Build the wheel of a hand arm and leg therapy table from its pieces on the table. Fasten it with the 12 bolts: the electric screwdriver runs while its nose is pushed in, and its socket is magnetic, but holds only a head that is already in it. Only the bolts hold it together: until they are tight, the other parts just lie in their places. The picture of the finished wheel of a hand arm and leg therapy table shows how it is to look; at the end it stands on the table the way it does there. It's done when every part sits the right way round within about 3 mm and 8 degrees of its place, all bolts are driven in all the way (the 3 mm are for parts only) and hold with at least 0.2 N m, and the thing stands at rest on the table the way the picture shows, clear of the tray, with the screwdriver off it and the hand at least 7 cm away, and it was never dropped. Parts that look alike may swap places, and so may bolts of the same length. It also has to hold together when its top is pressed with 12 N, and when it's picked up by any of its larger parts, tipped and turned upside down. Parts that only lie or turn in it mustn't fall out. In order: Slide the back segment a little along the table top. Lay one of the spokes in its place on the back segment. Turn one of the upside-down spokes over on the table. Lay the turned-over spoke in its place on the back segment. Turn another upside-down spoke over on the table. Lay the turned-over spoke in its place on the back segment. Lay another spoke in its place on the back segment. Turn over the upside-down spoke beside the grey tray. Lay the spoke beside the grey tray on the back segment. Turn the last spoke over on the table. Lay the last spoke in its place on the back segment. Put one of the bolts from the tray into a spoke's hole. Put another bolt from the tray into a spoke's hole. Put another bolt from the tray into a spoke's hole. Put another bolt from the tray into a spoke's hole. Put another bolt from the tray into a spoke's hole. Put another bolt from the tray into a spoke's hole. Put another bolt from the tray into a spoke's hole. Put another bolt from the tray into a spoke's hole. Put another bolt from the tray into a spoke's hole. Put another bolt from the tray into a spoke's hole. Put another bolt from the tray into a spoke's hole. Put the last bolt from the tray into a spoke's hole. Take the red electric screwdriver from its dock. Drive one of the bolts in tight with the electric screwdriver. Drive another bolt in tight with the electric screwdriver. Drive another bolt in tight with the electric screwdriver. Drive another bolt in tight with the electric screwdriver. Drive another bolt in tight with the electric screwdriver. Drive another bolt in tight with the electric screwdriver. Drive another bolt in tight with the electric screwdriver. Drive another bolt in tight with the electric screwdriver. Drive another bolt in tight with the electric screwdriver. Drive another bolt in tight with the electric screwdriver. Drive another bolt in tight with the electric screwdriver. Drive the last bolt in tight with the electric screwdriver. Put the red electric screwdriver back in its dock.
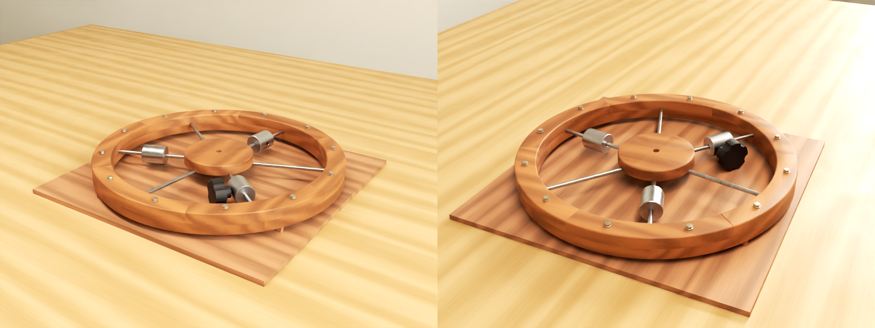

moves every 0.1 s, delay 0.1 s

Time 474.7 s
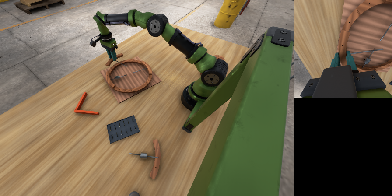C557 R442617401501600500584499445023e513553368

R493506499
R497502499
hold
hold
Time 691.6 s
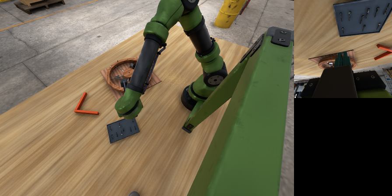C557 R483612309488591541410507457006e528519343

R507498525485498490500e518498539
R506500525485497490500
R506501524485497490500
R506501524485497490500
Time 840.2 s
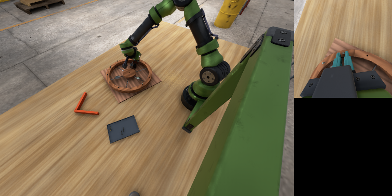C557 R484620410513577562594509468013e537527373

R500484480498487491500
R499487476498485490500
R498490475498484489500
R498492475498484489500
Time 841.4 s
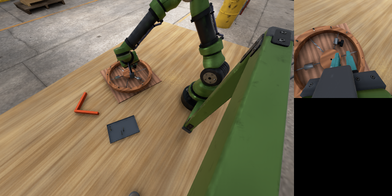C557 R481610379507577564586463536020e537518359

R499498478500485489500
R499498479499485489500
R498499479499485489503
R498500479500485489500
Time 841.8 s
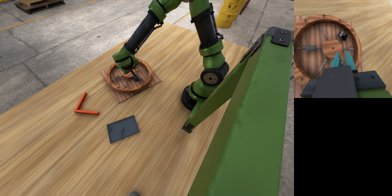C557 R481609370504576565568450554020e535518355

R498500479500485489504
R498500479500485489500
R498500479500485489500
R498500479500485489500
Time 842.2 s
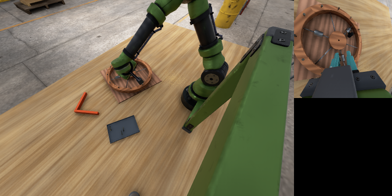C557 R480609362502575566547441566024e533518351

R498499479500485489500
R498499479501485489500e495502494
R499500480501485489500
R499500480501484489500
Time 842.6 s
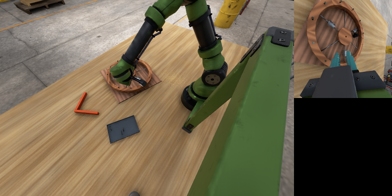C557 R479609353500575567521435573024e530518348

R498500480501484489500
R498500480501485489500
R498500479501486489500
R498500479502485489500
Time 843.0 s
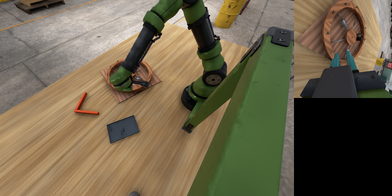C557 R478609342496574567489433573024e528519343

R498500480502485489500
R498500480502485489500
R498501480502485489500
R498501480502485489500
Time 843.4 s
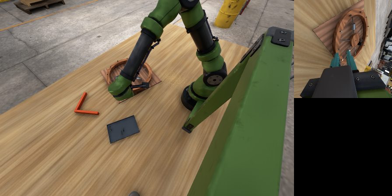C557 R478609335493573568465434566024e525520338

R498500479502485489500
R498499479502485489500e493505490
R498500479503485489500
R498501478503485489500
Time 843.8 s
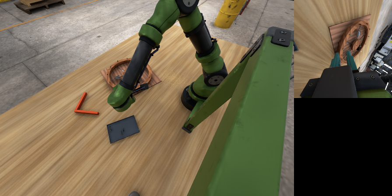C557 R477609324489571569437441551024e523522334

R498501477503485489500
R497501477503485489500
R497502478503485489500
R497503478504486489500
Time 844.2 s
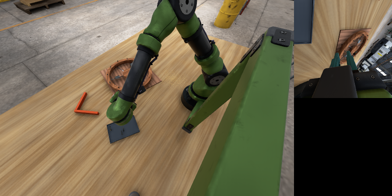C557 R476610315486570570418452532024e520524327

R498503477504486489500
R498504477504485489500
R497504478504485489500
R497505477504485489500
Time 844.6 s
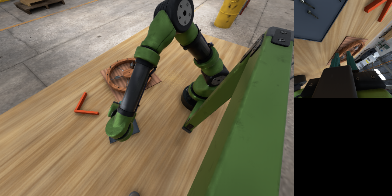C557 R475611306482569571408463513024e518528319

R498506477504485489500
R498506476504486489500e494512483
R498507475505486489500
R498509475505485489500
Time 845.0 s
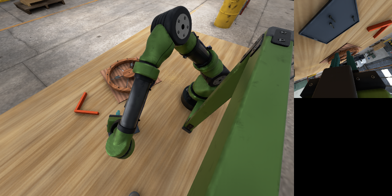C557 R474614294478567571403482487024e516532311

R498511475505485489500
R497515476505487490500e492520484
R497517479504488492500e488524490
R499518486502493495500e488522495
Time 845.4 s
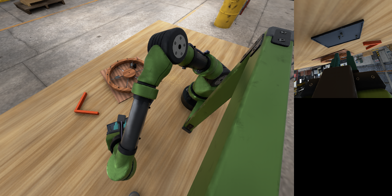C557 R473619285474566571405497469024e513541304

R500517492
R500511496
hold
hold
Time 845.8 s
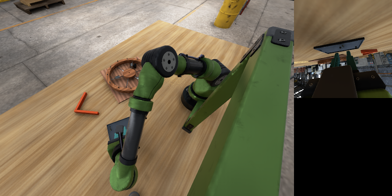C557 R473625282473566571406500465024e511545302

hold
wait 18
R499501500500500500495
R498502500
R497504500500501500495
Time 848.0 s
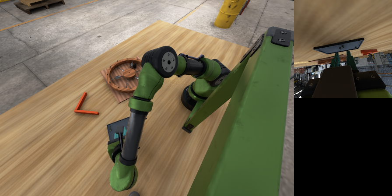C557 R472625282473566571406500465024e511545302

R498506500
R500507500
R500507499500500500495
R500507500
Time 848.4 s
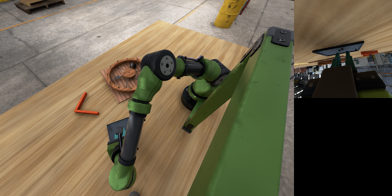C557 R472628281474566571406500466019e510548301

R500506500500500500495
R500504500500500500504
R499503499
R499503500
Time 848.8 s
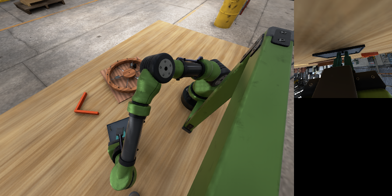C557 R472630281474566571406500466012e510549301

R500502500
R500502500500500500496
hold
R500502501500500500497
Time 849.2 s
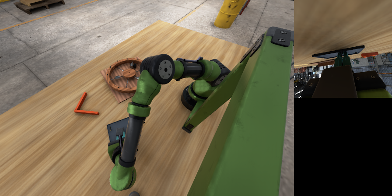C557 R472630281474565571406500466007e510549301

hold
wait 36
R500499501
R501491504
R502482507499502501500e502487511
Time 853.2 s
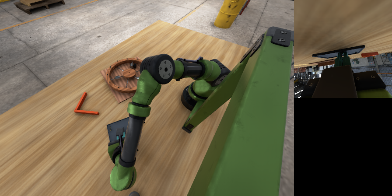C557 R472627282474565571406500466006e510548301

R503479510497508505500
R503479514496513509500
R504482516496515510500
R505486518496515510500
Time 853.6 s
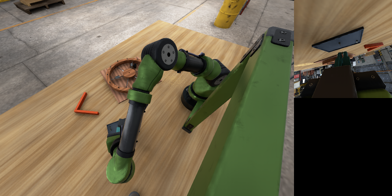C557 R474619289479567572402486485006e511541308

R504488519496515510500
R503489520496516511500
R504491520497516511500
R505492520497515510500e500493519
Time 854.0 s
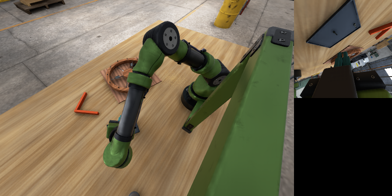C557 R475615297485568572405470509006e512536315

R505493519497515510500
R505493520497516510500
R504494519497516510500
R504495519498516511500
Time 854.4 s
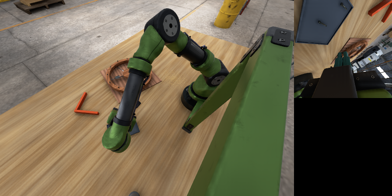C557 R477612306491569571416457532006e513533324

R505496519498516511500
R505496519498516510500
R504496518498515510500e502497517
R504496518499515510500
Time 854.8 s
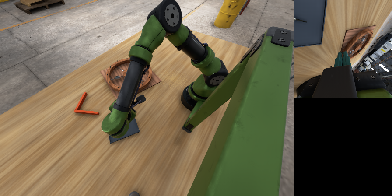C557 R479610313496570571431447549006e514531331

R504497519499516510500
R504497518499516510500
R504498518499516510500
R504499518499516511500
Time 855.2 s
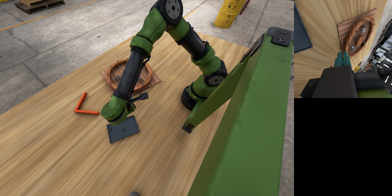C557 R481609321502571570454439564006e516529337

R504500517499516511500
R504500517500516510500e503500516
R504500518500516510500
R504501518500516510500
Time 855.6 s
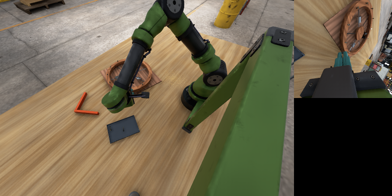C557 R483609330508573568485434573006e518529344

R504501518500515510500
R504500517501516510500
R504500517501516510500
R504501517501516510500e505501515
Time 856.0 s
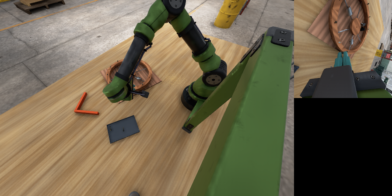C557 R484609337513574566513433573006e520528349

R504500516501516510500
R504499516501516510500
R504499516501516510500
R505500516501516509500
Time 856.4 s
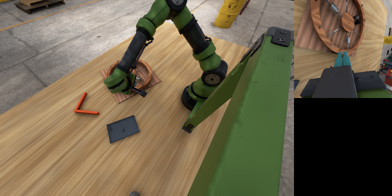C557 R486609343517575564537435567006e523527355

R505501517502516509500
R504500517502516509500e507501514
R504500517502516510500
R505500517502516510500
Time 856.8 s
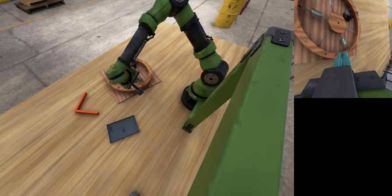C557 R488609352522576561563442551006e526528361

R504499517502516509500
R504499518502516509500
R504499518503517509500
R504500518503517509500e508502512
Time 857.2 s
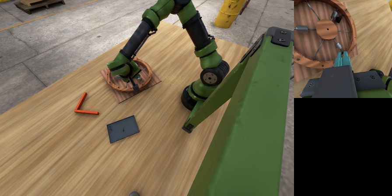C557 R490609359526577558581450530006e530527365

R504500518503516509500
R504500518503516509500
R503500518503516508500
R503501519504516508500
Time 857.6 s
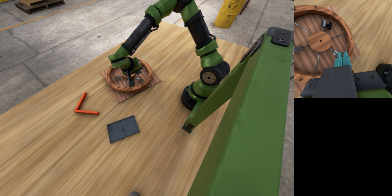C557 R491609366529578555591459510006e534527370

R504502519504517508500
R504503518504517509500e508504512
R504502518504516509500
R504500519504516508500
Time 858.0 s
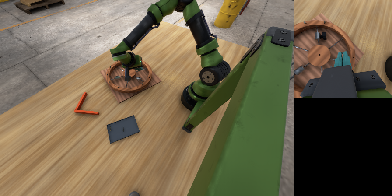C557 R493610374532579552595472484006e537529375

R503499520504516508500
R503500520504517508500
R504501520504517508500
R505501520504517508500e509505511
